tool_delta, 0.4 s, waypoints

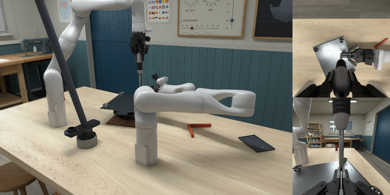R -30 412 1418, -79 9 61, 61 0 79, 2. L -45 222 1429, 0 100 0, 79 0 -61, 31. Camera 599, -1 31 95, 100 2 0

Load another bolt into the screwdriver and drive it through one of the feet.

R501500500500500500499 L501501506500500500490
